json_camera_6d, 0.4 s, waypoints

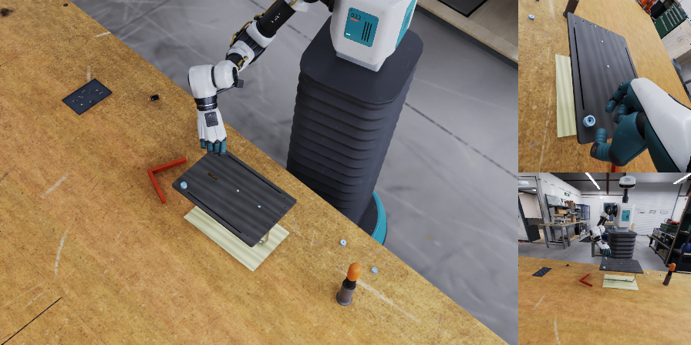R -124 -73 1886, -4 58 81, 29 78 -55, 16, tips 17 25 106, 17 68 108, 6 44 74, -10 40 66, -21 39 59. Base. Camera 1703, 5 -58 -81
{"arm": {"position": [-0.124, -0.073, 1.886], "rotation": [0.957, -0.210, 0.201, 0.287, 0.784, -0.550], "gripper": 0.016, "thumb": [0.017, 0.025, 0.106], "index": [0.017, 0.068, 0.108], "middle": [0.006, 0.044, 0.074], "ring": [-0.010, 0.040, 0.066], "little": [-0.021, 0.039, 0.059]}, "base": [0.000, 0.000, 0.000]}

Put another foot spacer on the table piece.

{"arm": {"position": [-0.114, -0.094, 1.881], "rotation": [0.957, -0.209, 0.201, 0.287, 0.784, -0.550], "gripper": 0.016, "thumb": [0.017, 0.025, 0.107], "index": [0.017, 0.069, 0.107], "middle": [0.006, 0.044, 0.074], "ring": [-0.010, 0.040, 0.066], "little": [-0.021, 0.039, 0.059]}, "base": [0.000, 0.000, 0.000]}
